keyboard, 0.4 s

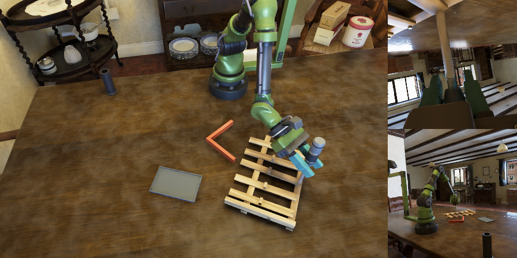R 307 638 413, 59 43 -68, 76 0 65, 33. Camera 1508, -3 74 67, 100 4 0

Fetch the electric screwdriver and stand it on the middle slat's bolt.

> r3 x4
